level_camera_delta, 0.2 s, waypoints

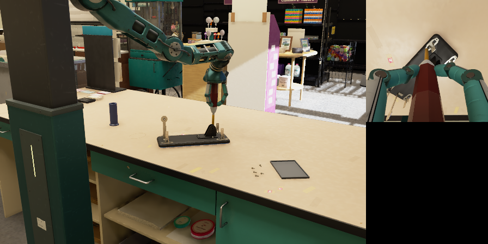R 132 384 1581, -3 100 -3, 37 -2 -93, 24, tips 0 -21 151, 18 11 151, -16 9 151. Base. Camera 543, 0 28 96, 100 1 0

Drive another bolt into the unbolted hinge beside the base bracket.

R499503500500500500485t499526486i481476485m517479487
